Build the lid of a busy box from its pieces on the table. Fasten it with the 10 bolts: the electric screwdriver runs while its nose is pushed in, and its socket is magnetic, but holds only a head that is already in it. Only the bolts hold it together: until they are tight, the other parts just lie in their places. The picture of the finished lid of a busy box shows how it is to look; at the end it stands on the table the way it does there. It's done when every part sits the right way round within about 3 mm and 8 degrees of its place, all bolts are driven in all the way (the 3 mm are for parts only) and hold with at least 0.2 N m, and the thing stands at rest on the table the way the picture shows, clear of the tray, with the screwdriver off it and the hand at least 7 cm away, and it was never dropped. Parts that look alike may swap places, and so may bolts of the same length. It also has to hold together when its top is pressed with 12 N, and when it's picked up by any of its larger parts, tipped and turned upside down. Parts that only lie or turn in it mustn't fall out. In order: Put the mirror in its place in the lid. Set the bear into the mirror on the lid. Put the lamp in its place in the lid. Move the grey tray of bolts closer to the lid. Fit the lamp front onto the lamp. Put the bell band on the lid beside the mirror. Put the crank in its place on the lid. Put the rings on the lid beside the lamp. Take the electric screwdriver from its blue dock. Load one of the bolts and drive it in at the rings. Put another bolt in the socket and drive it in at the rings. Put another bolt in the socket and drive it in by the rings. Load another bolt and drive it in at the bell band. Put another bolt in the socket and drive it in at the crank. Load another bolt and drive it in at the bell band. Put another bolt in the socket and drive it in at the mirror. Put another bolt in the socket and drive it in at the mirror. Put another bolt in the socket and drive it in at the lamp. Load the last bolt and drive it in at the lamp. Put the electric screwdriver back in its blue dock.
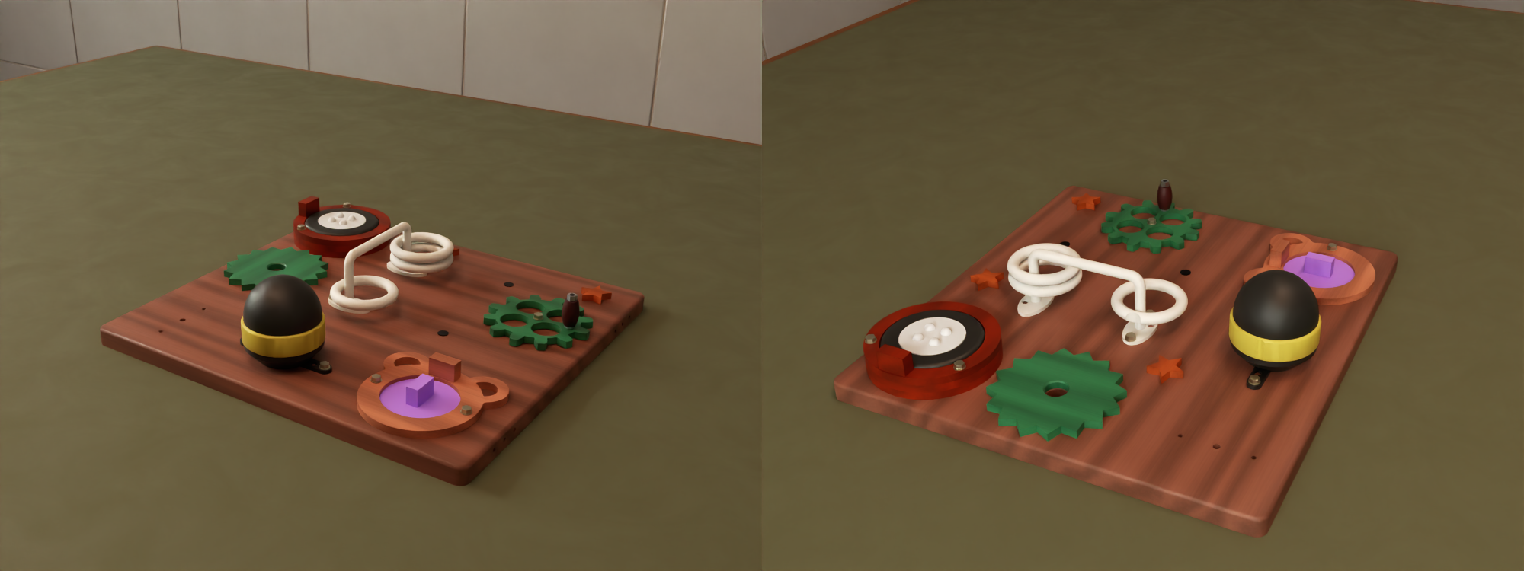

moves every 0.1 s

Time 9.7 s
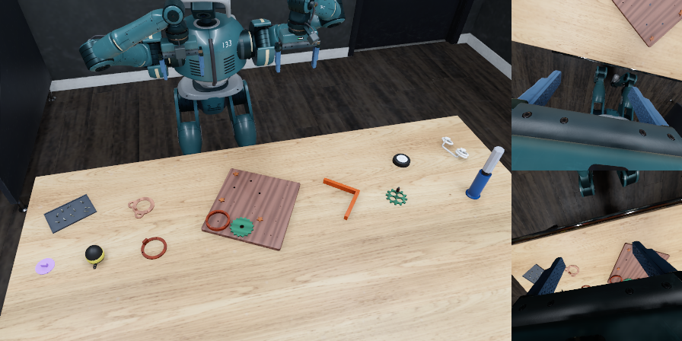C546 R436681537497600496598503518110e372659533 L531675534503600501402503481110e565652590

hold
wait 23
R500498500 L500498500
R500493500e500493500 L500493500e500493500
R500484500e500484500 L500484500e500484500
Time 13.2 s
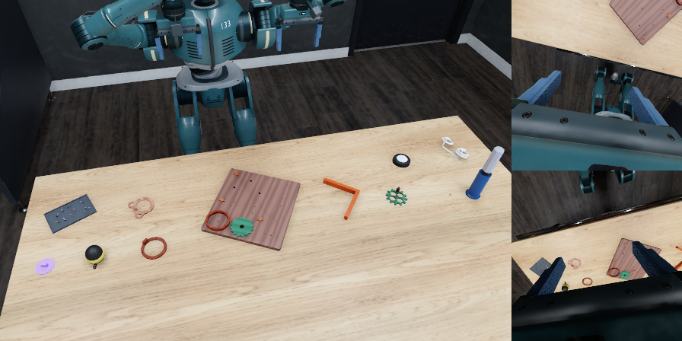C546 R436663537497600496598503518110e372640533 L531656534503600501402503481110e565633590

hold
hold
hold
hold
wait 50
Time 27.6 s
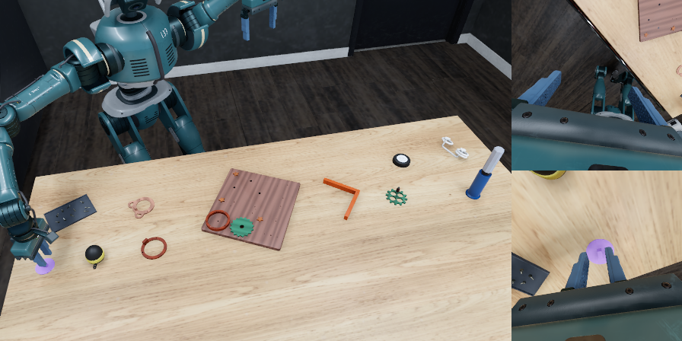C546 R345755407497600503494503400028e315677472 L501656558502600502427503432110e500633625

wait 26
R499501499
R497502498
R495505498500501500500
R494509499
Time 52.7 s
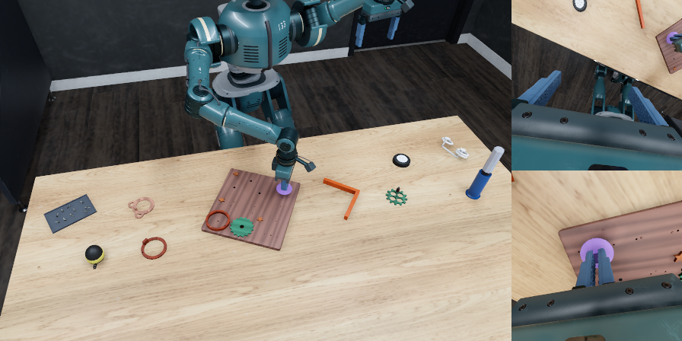C546 R526756476498600505468504405007e454682501 L593656542503600501407503463110e616632604

Le500501500
hold
hold
R500498499
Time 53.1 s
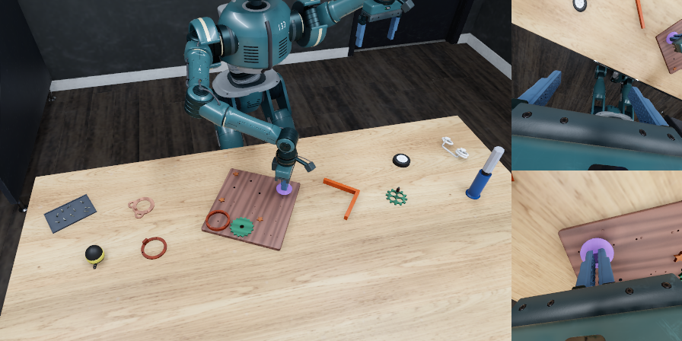C546 R526756476498600505468504405007e454681501 L593656542503600501407503463110e616633604

hold
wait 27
R501501500
R503501500499500501500
R504503501
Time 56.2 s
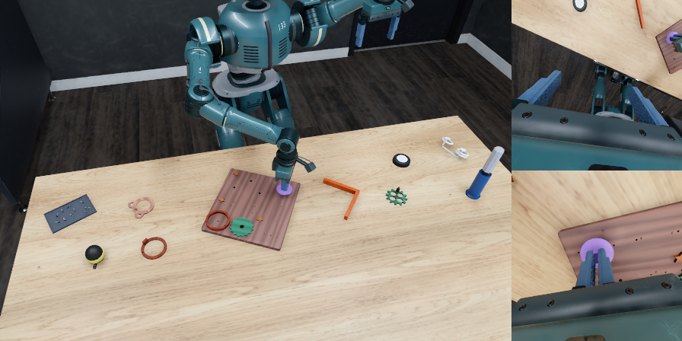C546 R527756476498600504468503405007e455681501 L593656542503600501407503463110e616633604

R504505500
R502507500
R501506500
R500504500
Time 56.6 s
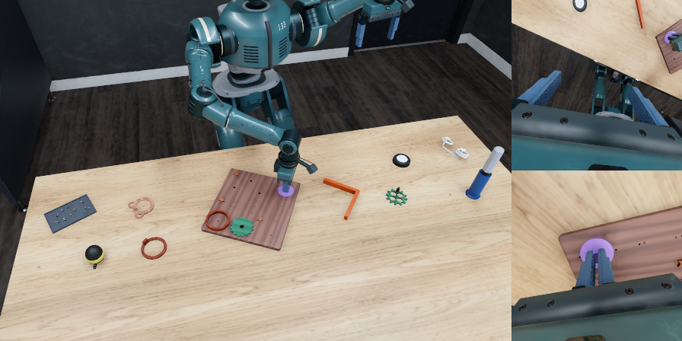C546 R528758476497600504468503405007e456683501 L593656542503600501407503463110e616633604

R500503500
hold
hold
hold
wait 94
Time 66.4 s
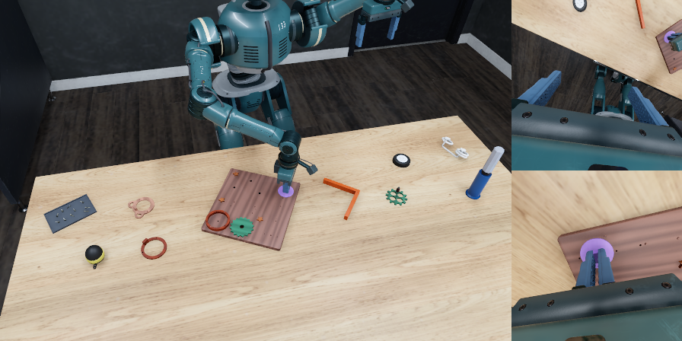C546 R528759476497600504468503405007e457683501 L593656542503600501407503463110e616633604

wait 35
R500500500500500500514
R500500500500500500511
hold
hold
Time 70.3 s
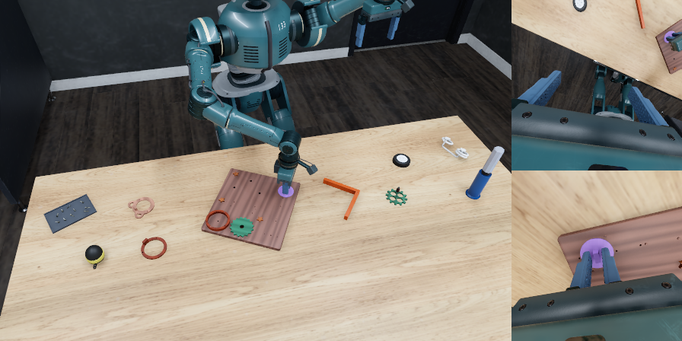C546 R528759476497600504468503405018e457683501 L593656542503600501407503463110e616633604

hold
R500498500
R500495500
R500489500
R499483500
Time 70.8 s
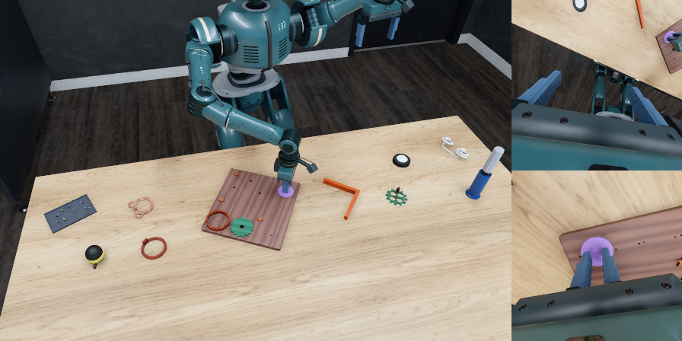C546 R528757477497600504468503405018e456682501 L593656542503600501407503463110e616633604

R496480499
R492479498500499500520
R482483497500496500500
R470489495500494500500e472489499
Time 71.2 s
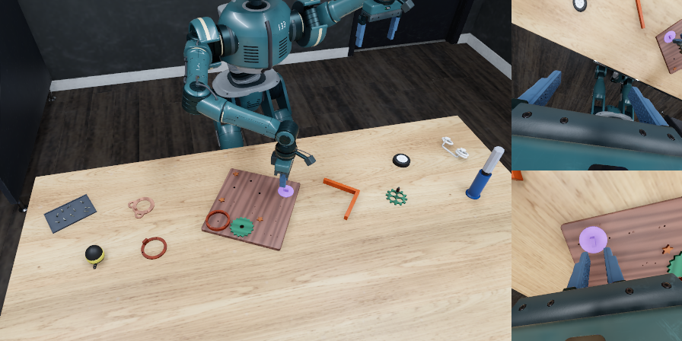C546 R524748476497600503471502404028e451677501 L593656542503600501407503463110e616633604

R460496494500492500500 Le500500500
R454500493500490500500e460496503
R451503493501489501500 Le499502499
R451502491500489500500e460497508
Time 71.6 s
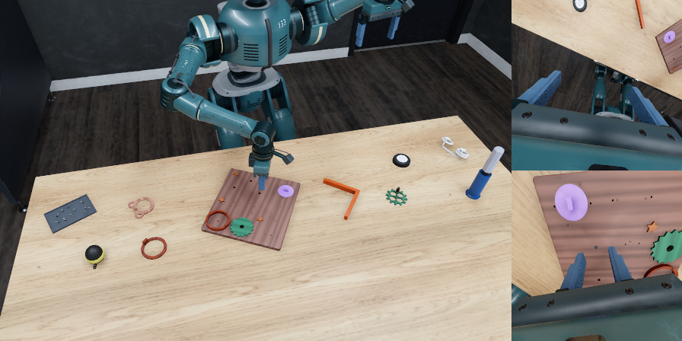C546 R505747473497600503485502401038e434675502 L593656542503600501407503463110e616632605

R448505493501489500500 Le498503499
R448501493500490500500e459497513
R446503494500490501500
R447500492500489500500
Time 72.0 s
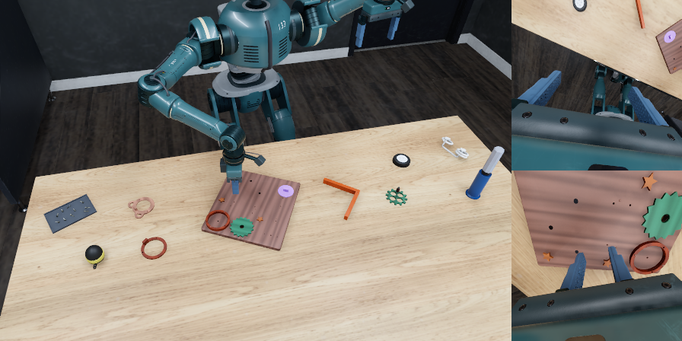C546 R481748471496600502501502400038e415675508 L593656542503600501407503463110e616632604

R448504494501489500500
R448503493500489501500
R450502493500490501500
R450502493500490500500
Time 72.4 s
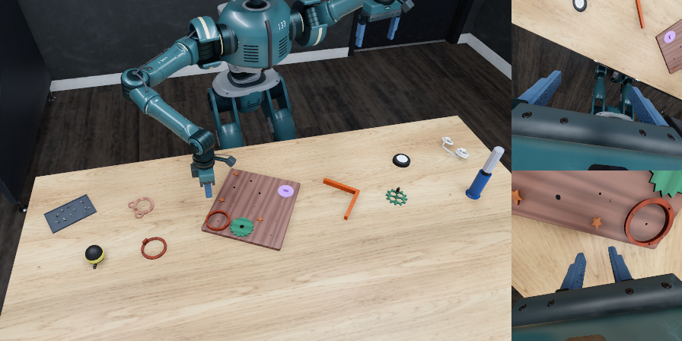C546 R458750469496600502517503402038e402676516 L593656542503600501407503463110e616632605

R450502493500489500500
R449501492500489501500
R450501492500489501500
R450501493500490500500
